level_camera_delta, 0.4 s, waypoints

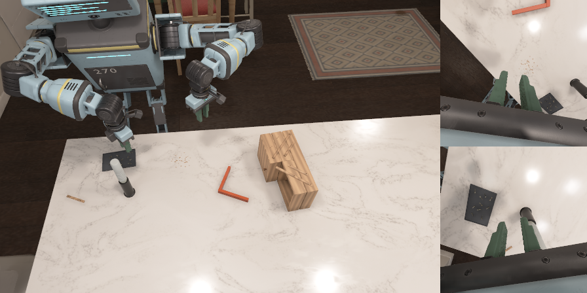R -365 942 705, 1 100 -1, 71 -1 -70, 24. L -74 885 805, -1 100 0, -70 0 -72, 22. Base. Camera 1166, -1 80 60, 100 1 0

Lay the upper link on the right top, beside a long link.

R377535452501553500499 L500500500 B500500500
